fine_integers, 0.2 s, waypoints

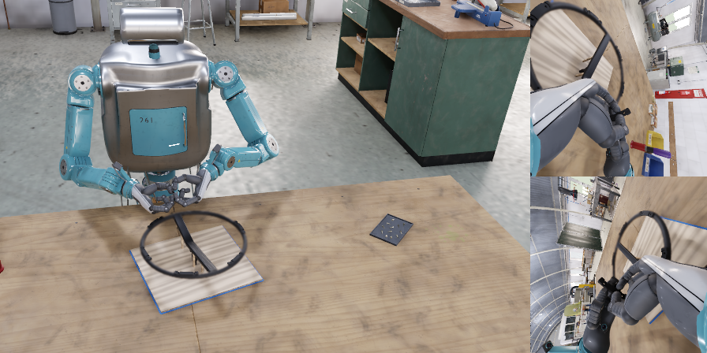R 537 17 174, 13 95 27, 84 4 -54, 1, tips 18 35 106, 19 57 107, 7 45 63. L 546 3 191, 19 -97 14, -77 -6 64, 0, tips 17 -37 106, 18 -59 107, 7 -45 63. Base. Camera 1930 -95 1093, -82 23 -52, 24 97 5
53673,1698,17394,-12392,-5523,-9451,64,1790,3546,10615,1891,5723,10691,658,4498,6300,54644,269,19098,14103,-4938,8689,23,1747,-3678,10559,1835,-5902,10727,656,-4500,6259,0,0,0

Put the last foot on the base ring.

53740,1707,17321,-12388,-5526,-9444,0,1858,4049,10362,1910,5382,10502,662,4420,6363,54715,248,19066,14114,-4929,8684,857,1743,-2923,10688,1743,-6486,10732,656,-4401,6459,-47,-75,0
